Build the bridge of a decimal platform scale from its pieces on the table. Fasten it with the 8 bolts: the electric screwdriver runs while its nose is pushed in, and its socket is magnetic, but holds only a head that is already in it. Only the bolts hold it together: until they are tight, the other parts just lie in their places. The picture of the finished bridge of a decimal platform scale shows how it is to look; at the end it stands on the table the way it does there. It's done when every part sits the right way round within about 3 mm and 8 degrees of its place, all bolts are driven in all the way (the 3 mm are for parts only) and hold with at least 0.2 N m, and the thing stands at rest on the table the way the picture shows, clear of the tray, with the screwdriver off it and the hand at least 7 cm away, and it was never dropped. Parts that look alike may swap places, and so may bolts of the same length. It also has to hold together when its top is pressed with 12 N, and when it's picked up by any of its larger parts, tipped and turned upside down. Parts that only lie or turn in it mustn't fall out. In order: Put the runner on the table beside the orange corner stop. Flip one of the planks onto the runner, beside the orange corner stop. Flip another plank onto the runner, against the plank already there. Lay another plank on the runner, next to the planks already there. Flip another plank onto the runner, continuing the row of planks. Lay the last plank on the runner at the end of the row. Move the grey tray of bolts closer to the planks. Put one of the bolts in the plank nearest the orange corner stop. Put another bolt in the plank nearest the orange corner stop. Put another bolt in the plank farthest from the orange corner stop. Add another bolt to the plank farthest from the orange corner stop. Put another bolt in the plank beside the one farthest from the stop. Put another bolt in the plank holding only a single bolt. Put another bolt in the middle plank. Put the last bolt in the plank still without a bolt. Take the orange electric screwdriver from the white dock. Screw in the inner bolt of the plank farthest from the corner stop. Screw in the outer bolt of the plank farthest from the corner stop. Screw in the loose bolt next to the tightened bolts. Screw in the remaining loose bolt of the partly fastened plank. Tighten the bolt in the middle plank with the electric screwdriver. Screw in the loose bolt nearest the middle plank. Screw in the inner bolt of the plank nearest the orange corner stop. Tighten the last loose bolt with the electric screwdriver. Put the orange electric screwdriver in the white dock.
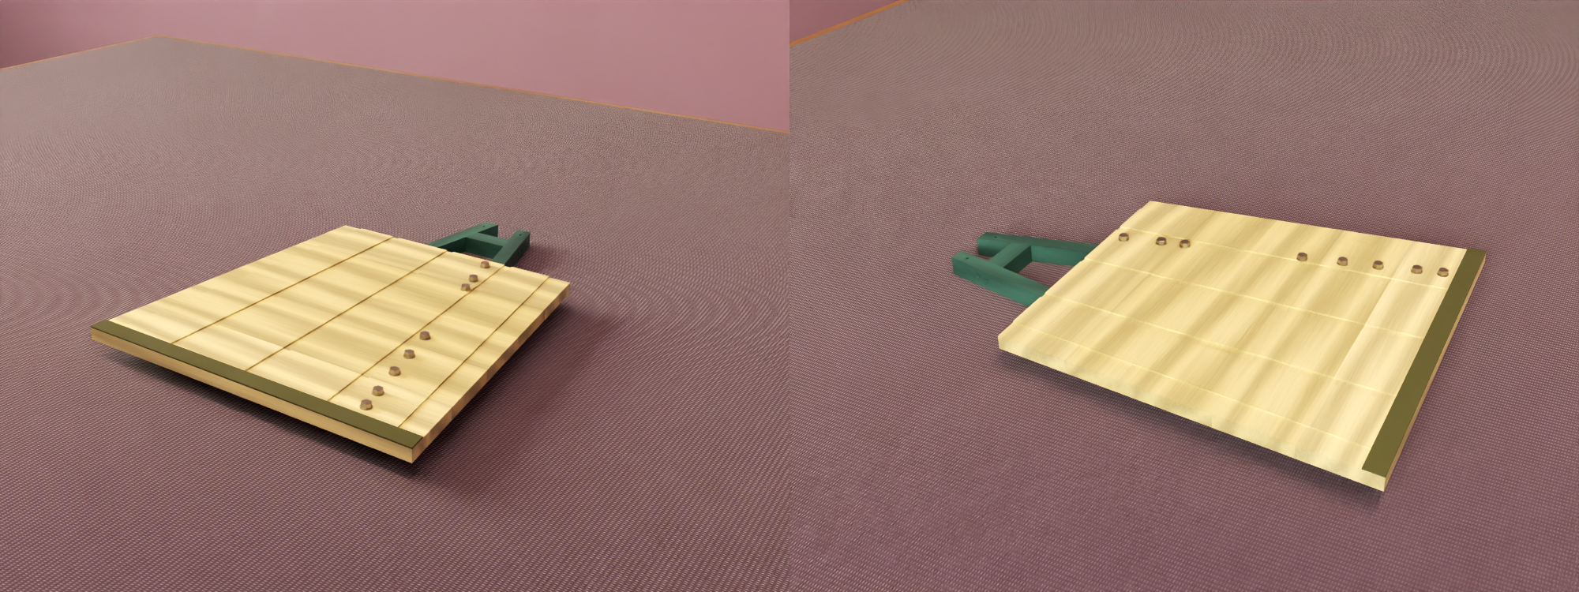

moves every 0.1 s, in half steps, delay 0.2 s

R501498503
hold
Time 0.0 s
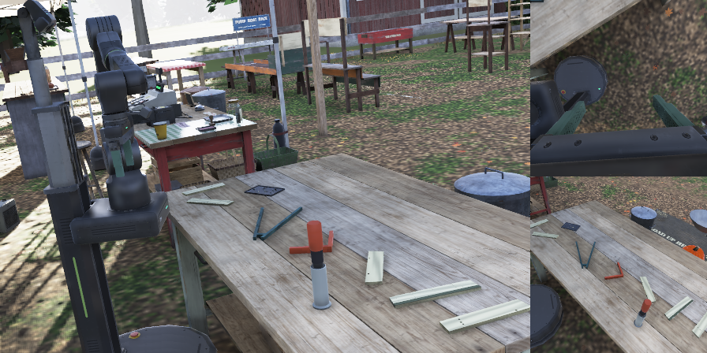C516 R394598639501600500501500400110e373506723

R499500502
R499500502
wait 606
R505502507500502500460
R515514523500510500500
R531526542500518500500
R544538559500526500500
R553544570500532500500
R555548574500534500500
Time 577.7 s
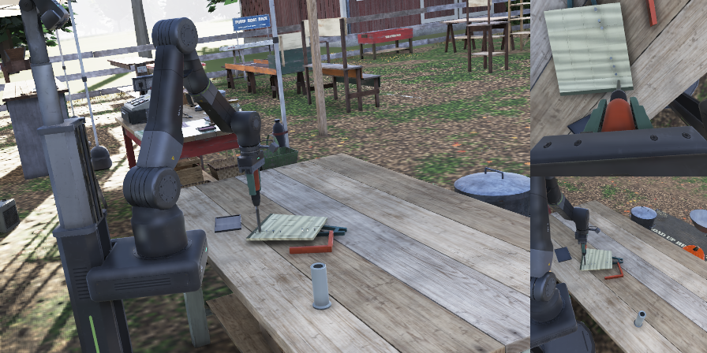C516 R476647712500600501465500406036e436514675

hold
R498512499
hold
hold
R501512498
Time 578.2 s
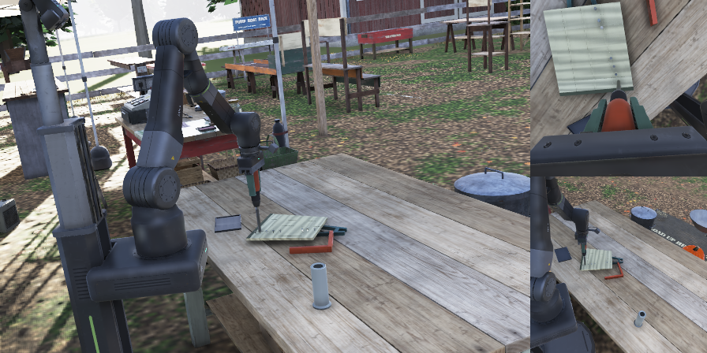C516 R476647712500600500465500406036e436514676

hold
hold
hold
R499512497
hold
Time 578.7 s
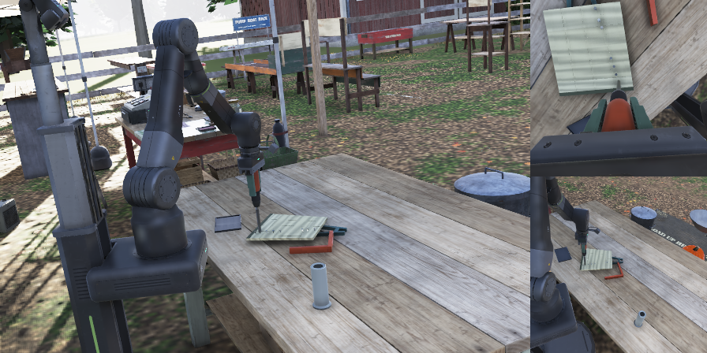C516 R476648712500600500465500406036e436514676

hold
hold
hold
R501512498
hold
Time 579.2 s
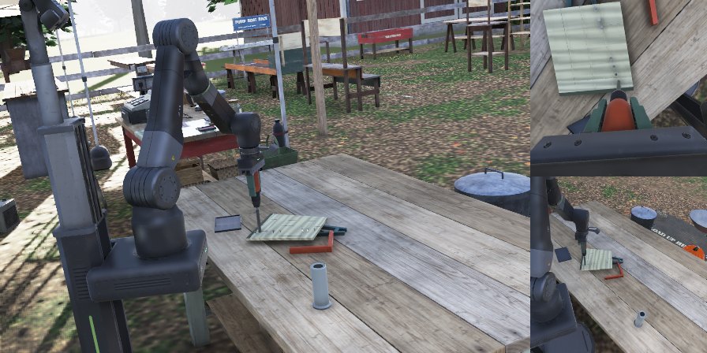C516 R476648712500600501465501406036e436514676

hold
hold
hold
hold
hold
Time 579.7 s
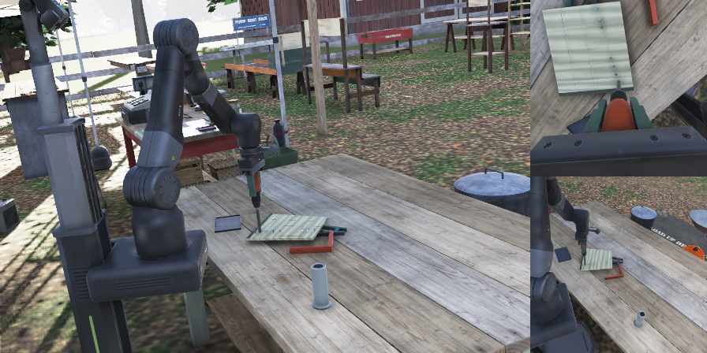C516 R476648712500600501465500406036e436514676

hold
hold
R499510497
hold
hold
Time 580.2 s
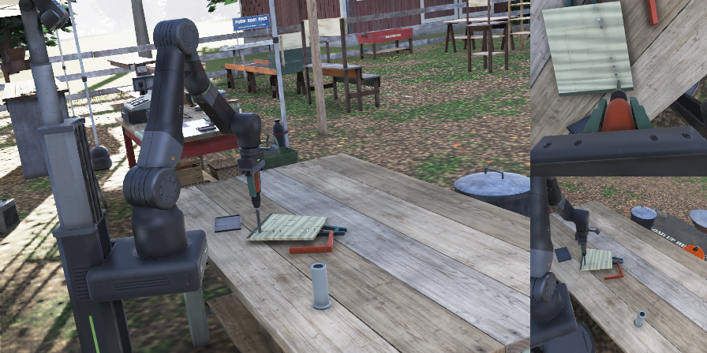C516 R476648712500600501465500406036e436515676

R501510498
hold
R501510498
hold
hold
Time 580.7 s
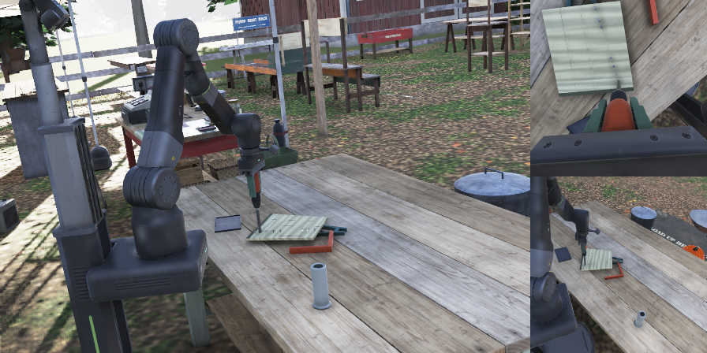C516 R476649712500600501465500406036e437515677

hold
R499510497
hold
hold
R501510498
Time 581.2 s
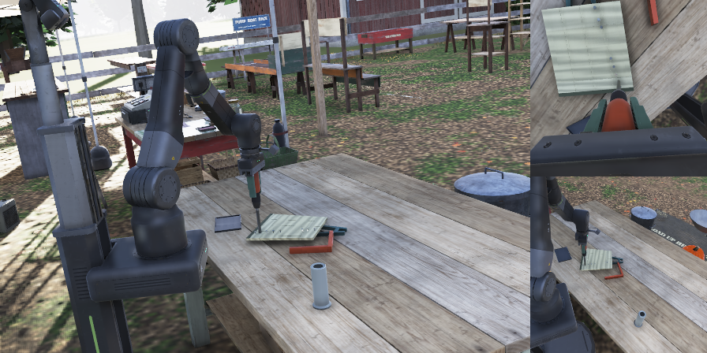C516 R476649712500600501465501406036e437515677

hold
hold
hold
R499510497
hold
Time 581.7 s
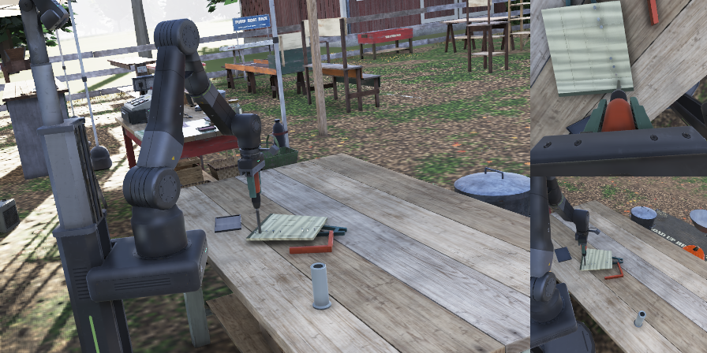C516 R476649712500600501466500406036e437515677

hold
R500512500
hold
hold
hold
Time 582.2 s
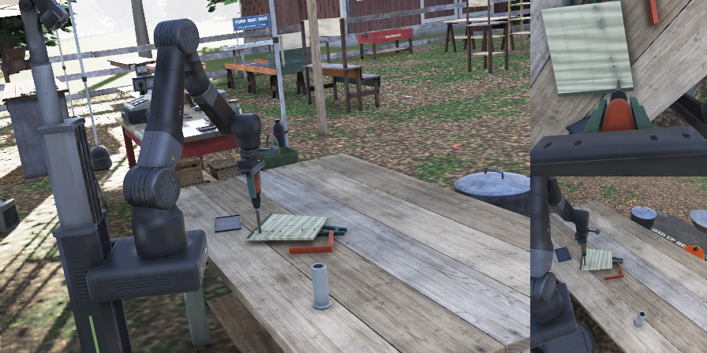C516 R476649712500600500465500406036e437515677

hold
hold
hold
hold
hold
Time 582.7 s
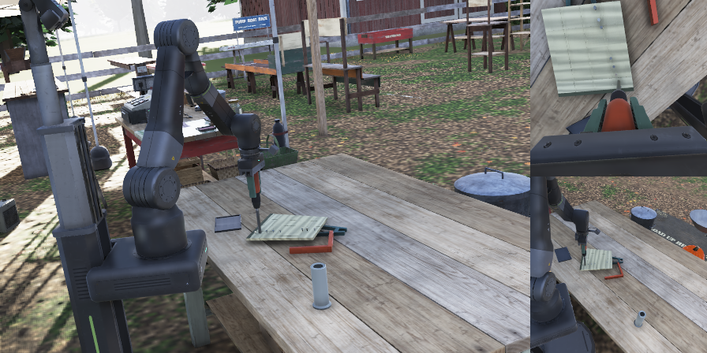C516 R476649712500600500465500406036e437515677

hold
hold
hold
hold
hold
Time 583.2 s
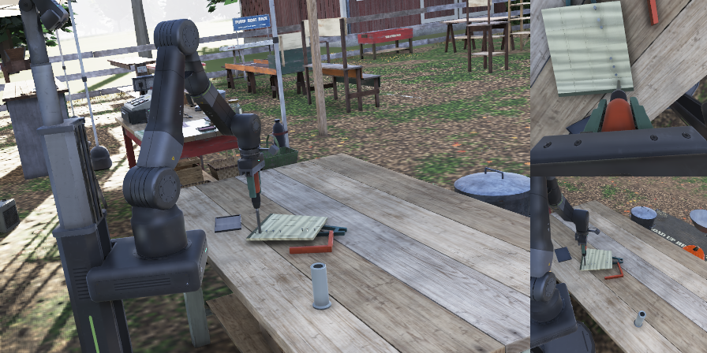C516 R476649712500600500465500406036e437515677

hold
hold
hold
hold
hold
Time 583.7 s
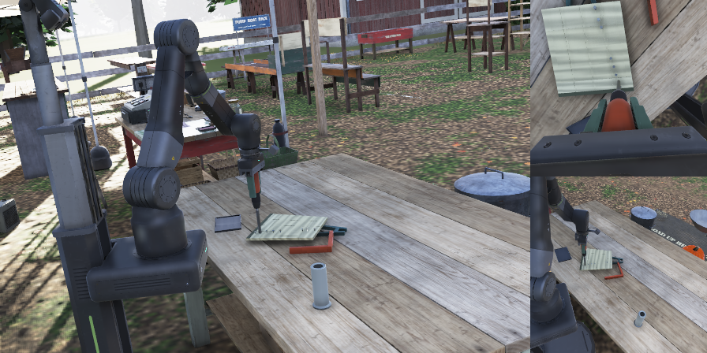C516 R476649712500600500465500406036e437515677

hold
hold
hold
hold
hold
hold
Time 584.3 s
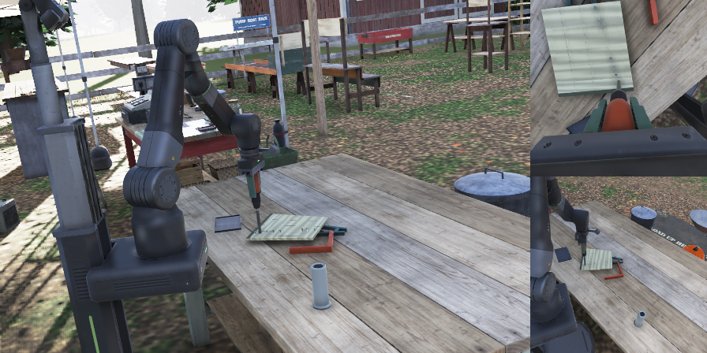C516 R476649712500600500465500406036e437515677

hold
hold
hold
hold
hold
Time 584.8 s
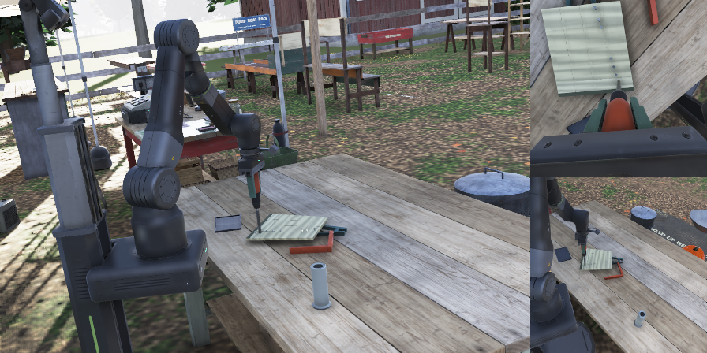C516 R476649712500600500465500406036e437515677

hold
hold
hold
hold
hold
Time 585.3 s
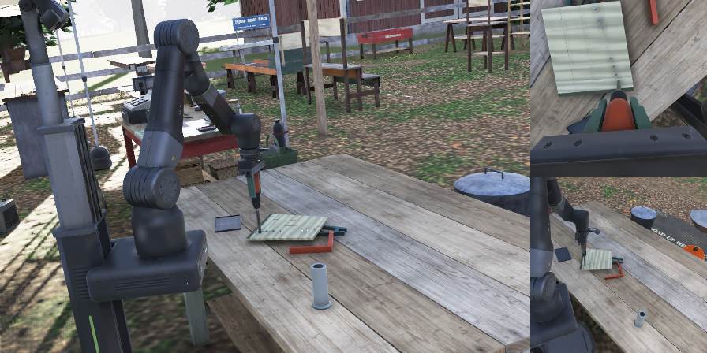C516 R476649712500600500465500406036e437515677

R499504497
R498496499500500500500
R502494505495500502500
R504498515487500505500
R506500521482500505500
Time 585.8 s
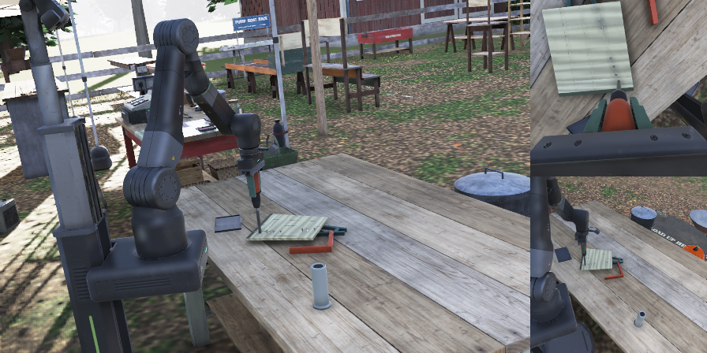C516 R476648712500600500465500406036e436514676

R507500521481500506500
R508502520483500507500
R507502521483500507500
R507504521484500506500
R507504521484500506500
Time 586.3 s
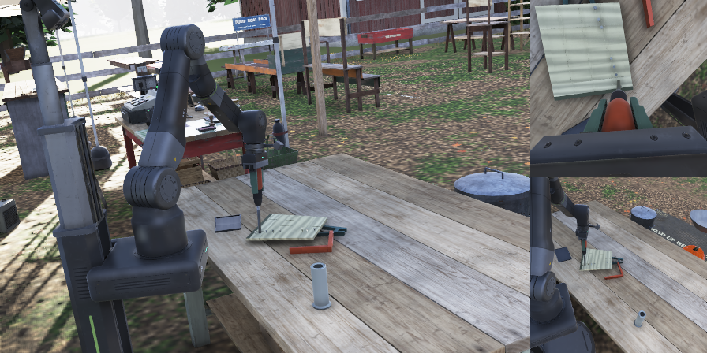C516 R478648718494599484466483408036e440520685

R508506524481500506500
R508508524479500507500
R507504521481500506500
R506498519487500505500
R505486513
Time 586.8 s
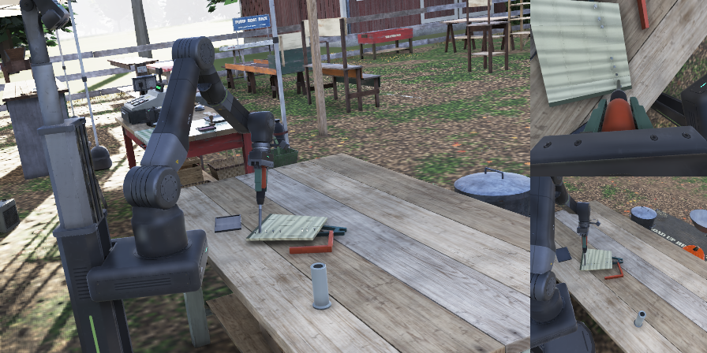C516 R480650724487593465468463413036e444530697

R500476509503500499500
R492472494513500495500
R485474477524500492500
R479476465530500488500
R476480462533500487500
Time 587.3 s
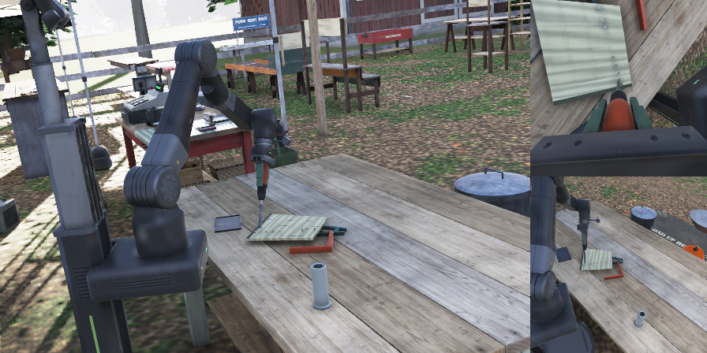C516 R481647727486592463468461414036e444530698

R474486463532500489500
R475490464531500491500
R481494471524500492500
R485496480517500493500
R492496489509500495500
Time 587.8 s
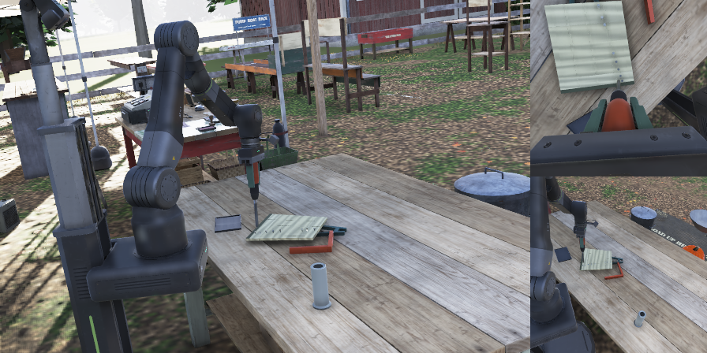C516 R475643718497600492465492407036e435515679

hold
hold
hold
R499498497
hold
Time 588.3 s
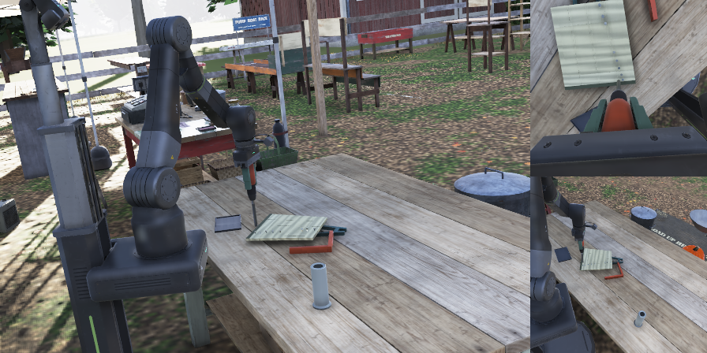C516 R473643716501600500465500406036e432512674

hold
hold
hold
hold
hold
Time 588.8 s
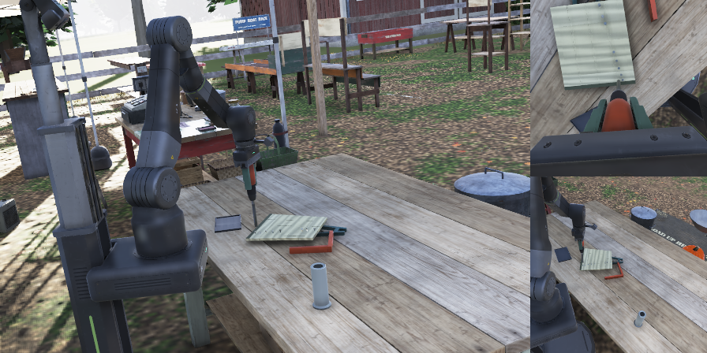C516 R473643716501600500465500406036e432512674

hold
hold
hold
hold
hold
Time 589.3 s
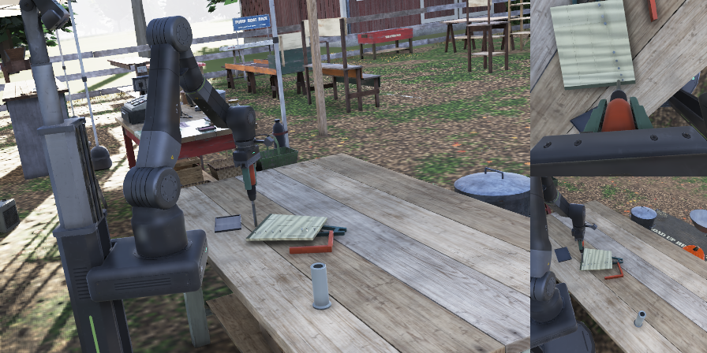C516 R473643716501600500465500406036e432512674

hold
hold
hold
hold
hold
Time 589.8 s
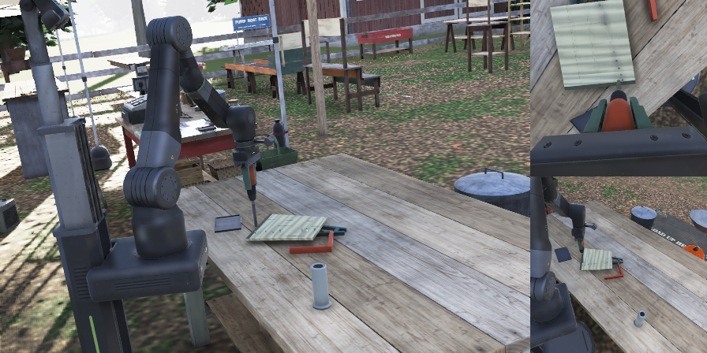C516 R473643716501600500465500406036e432512674

hold
hold
hold
hold
hold
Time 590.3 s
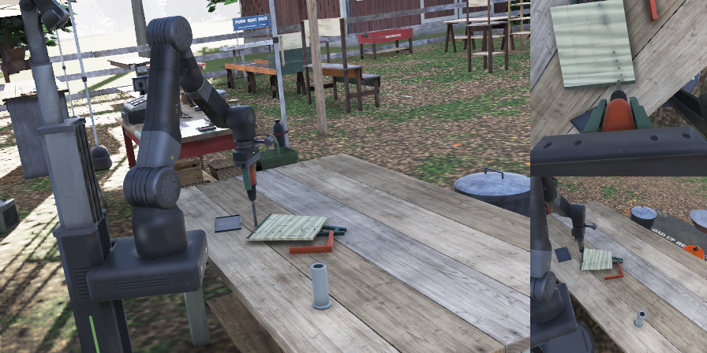C516 R473643716501600500465500406036e432512674

hold
hold
hold
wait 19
R498500495
R495506488
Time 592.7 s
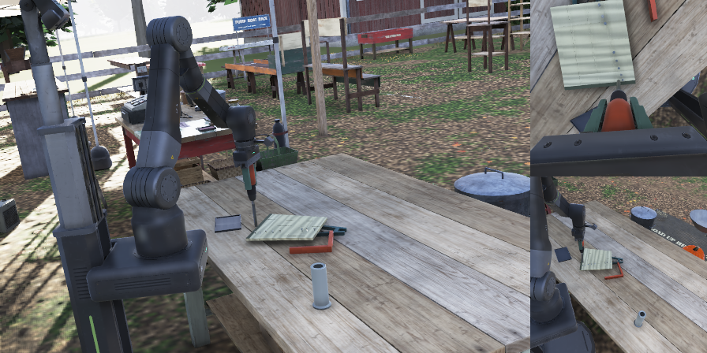C516 R473643716501600500465500406036e432512674

R493510483
R494510486
R496508489
R498504495
R499500497
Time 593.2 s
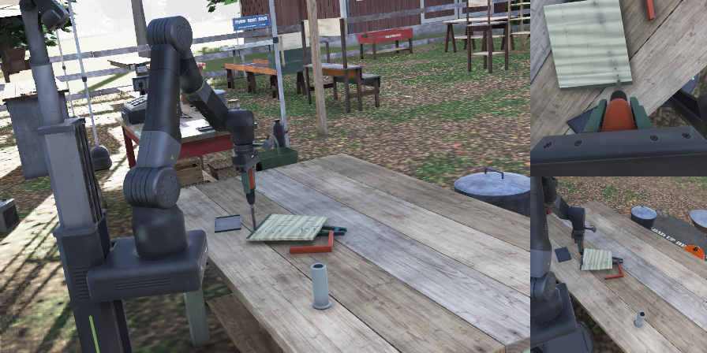C516 R472645713501600500465500406036e432512674

R500500500
R500500500
R500502500
R499504497502500501500
R499504497
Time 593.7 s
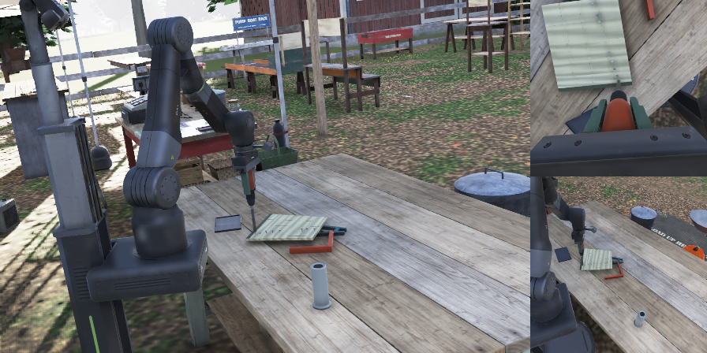C516 R472646713501600500465500406036e433513675

R499504497
hold
hold
hold
hold
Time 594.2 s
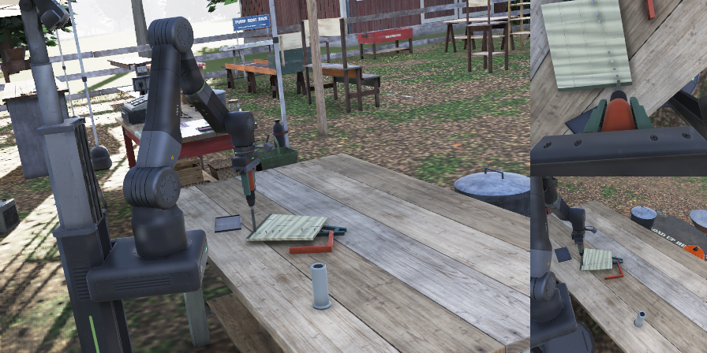C516 R472646713501600500465500406036e433513675

hold
hold
hold
hold
hold
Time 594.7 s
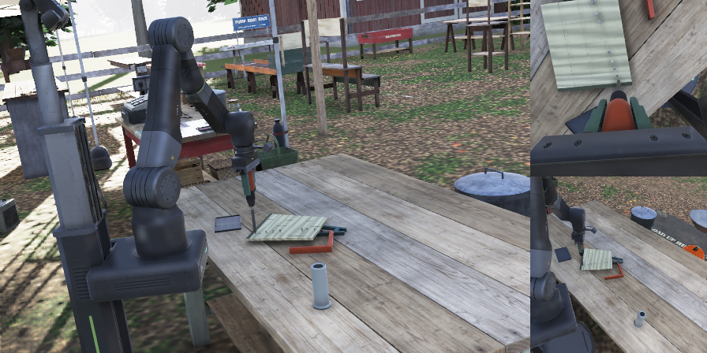C516 R472647713501600500465500406036e433513675

hold
hold
hold
hold
hold
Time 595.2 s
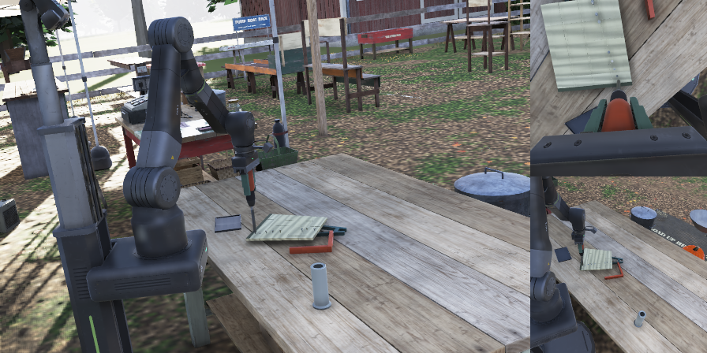C516 R472647713501600500465500406036e433513675

R500502500
R500506500
R498510499
R498512499
hold
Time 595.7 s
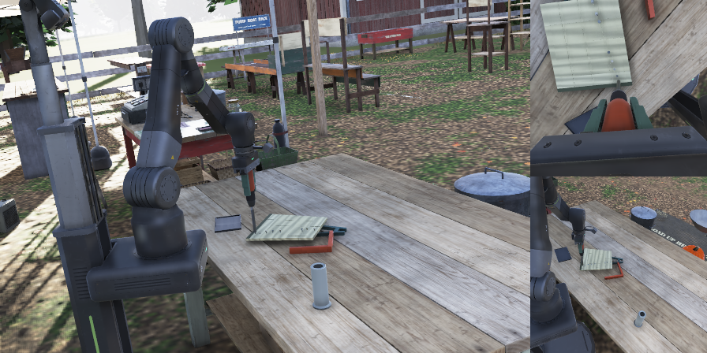C516 R472647713500600500465500406036e433513675

R500508500
hold
hold
R498508499
hold
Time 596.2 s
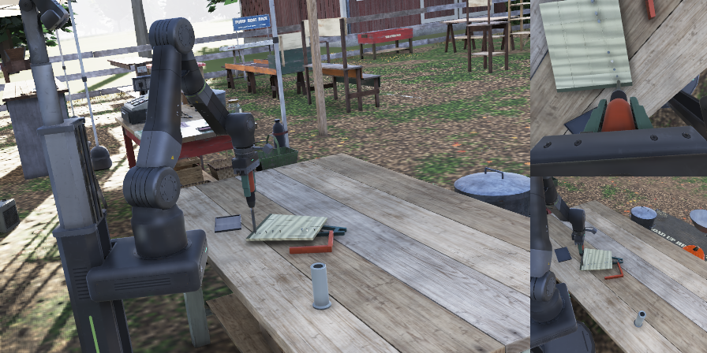C516 R472648713500600500465500406036e434514676

R501508498
R501508498
hold
R498508499
hold
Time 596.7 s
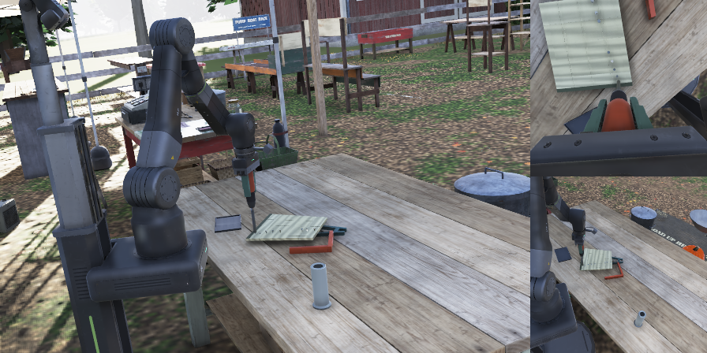C516 R472648713500600500465500406036e434514676

hold
hold
R501508498
hold
R498508499
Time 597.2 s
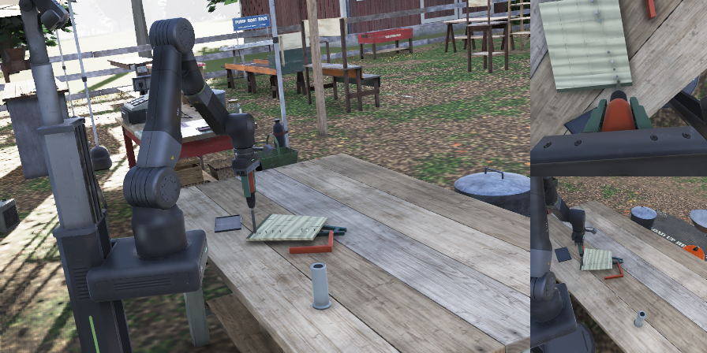C516 R472648713501600500465500406036e434514676

R498508499
hold
hold
hold
R500508500
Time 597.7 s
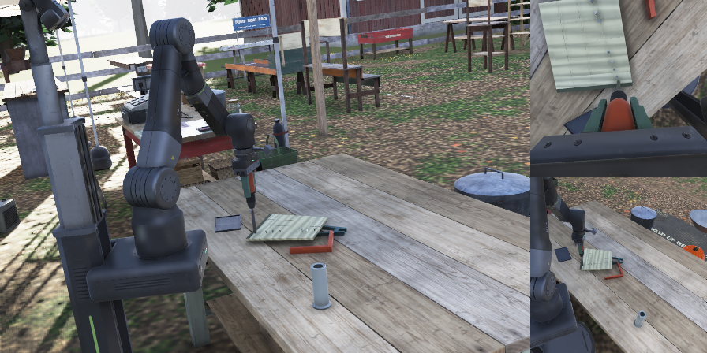C516 R472648713501600500465500406036e434514676

hold
hold
hold
R499508497
hold
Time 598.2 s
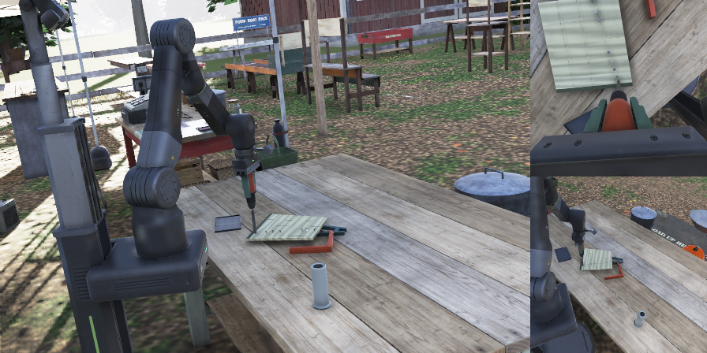C516 R472649713500600500465500406036e434514677

hold
R498508499
hold
hold
hold
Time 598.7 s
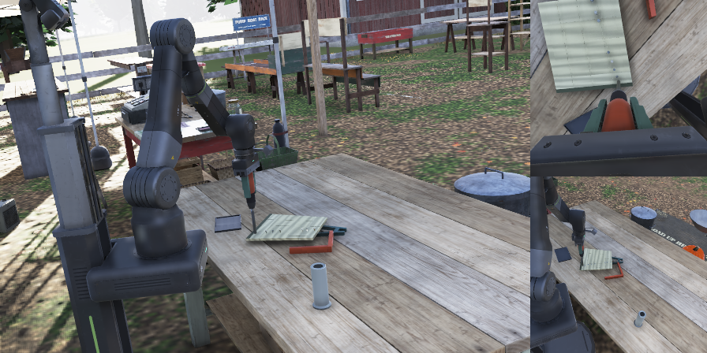C516 R472649713501600500465500406036e434514677

hold
hold
R500508500
hold
R500508500502500501500
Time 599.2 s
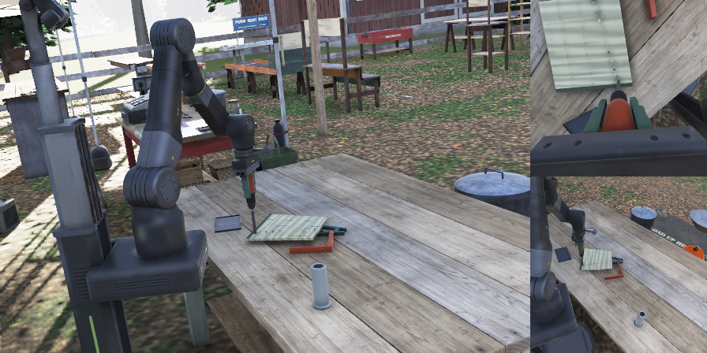C516 R472649713501600500466500406036e434514677

hold
hold
hold
hold
hold
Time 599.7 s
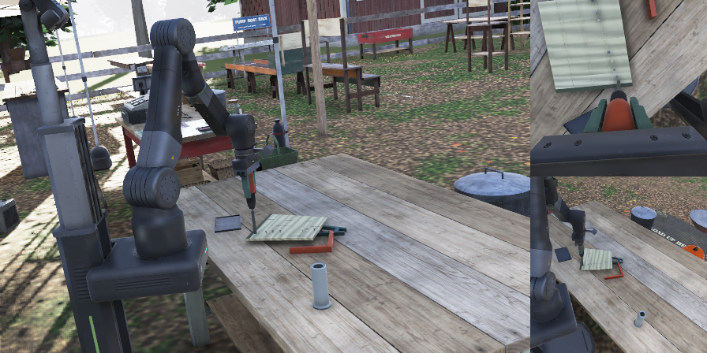C516 R472649713500600500466500406036e434514677

R498510499
hold
hold
hold
hold
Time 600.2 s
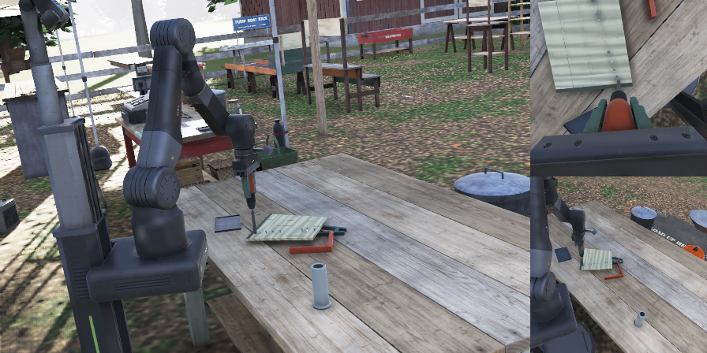C516 R472649713501600500466500406036e434514677

hold
hold
hold
hold
hold
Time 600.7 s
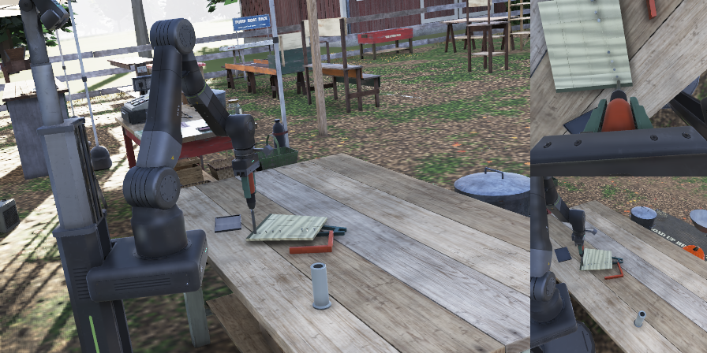C516 R472649713501600500466500406036e434514677

hold
hold
R501506498
R501498498
R502492501499500502500
R504494511491500505500
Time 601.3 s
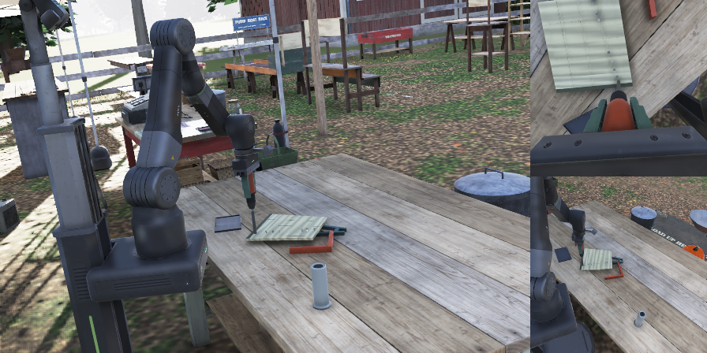C516 R472649713500600500466500406036e434514677

R507498517486500506500
R507500521483500507500
R507500521482500505500
R507500521482500505500
R507502521484500506500
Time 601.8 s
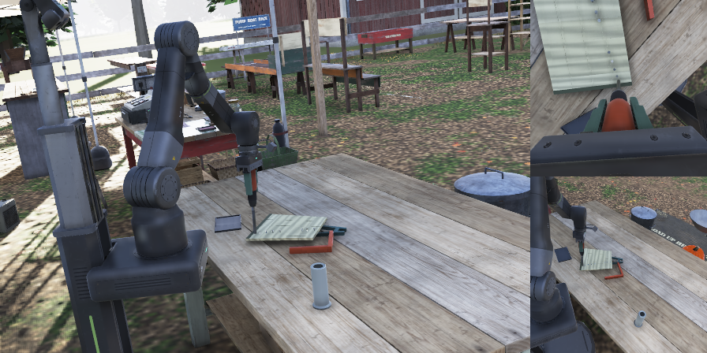C516 R473648716496599489466489407036e436517682

R507504521483500507500
R509506522481500506500
R508508524481500506500
R508506524481500506500
R507500521484500506500
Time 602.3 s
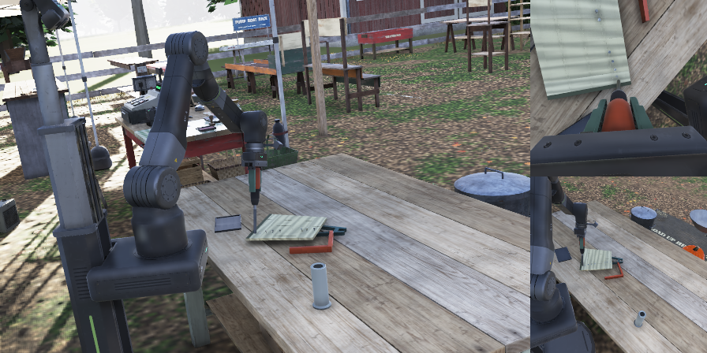C516 R476649722489595471467469411036e441525693

R506490516490500502500
R505478509498500499500
R505472498508500497500
R510474480521500494500
R512476466529500490500
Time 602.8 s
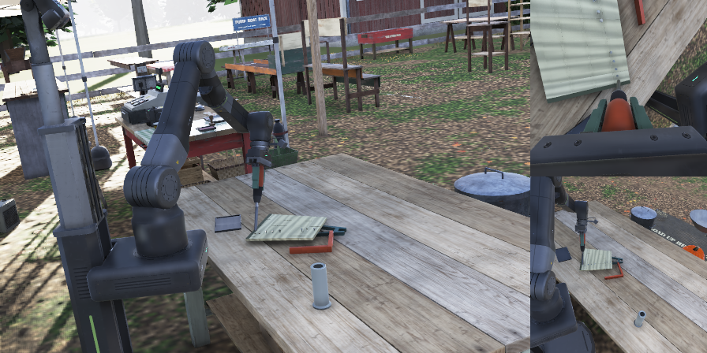C516 R478648728485590460469457415036e443531700

R511480459533500487500
R509484458533500487500
R509488460532500489500
R509492464527500491500
R507494472519500494500
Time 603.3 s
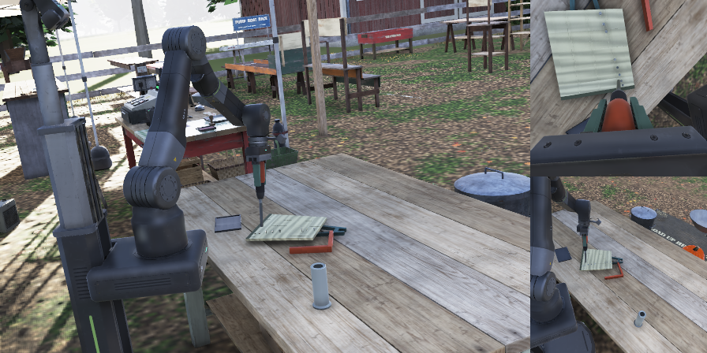C516 R481643720494599485466483407036e439519683

R504496482512500495500
hold
hold
hold
hold
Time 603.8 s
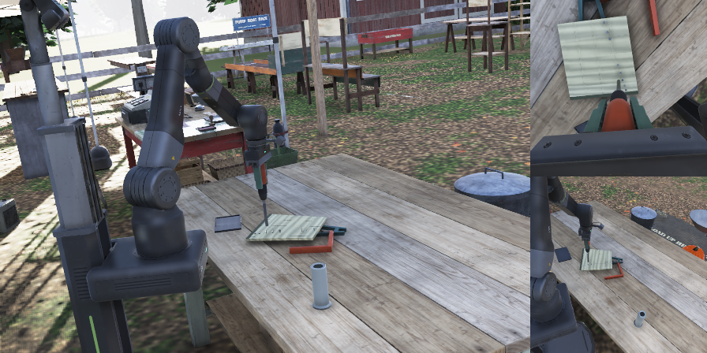C516 R482642714500600500465501406036e437514674

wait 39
R498500495
R494506486502500501500
R493510483
R495510487
R496508494
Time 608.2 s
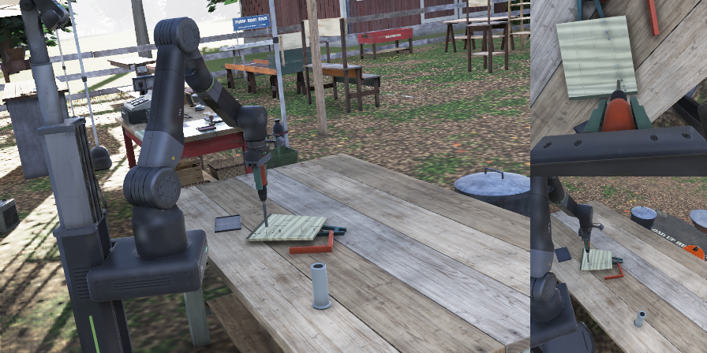C516 R482643713500600501465501406036e437514674

R497504496
R499502497
hold
R500502500
R498504499
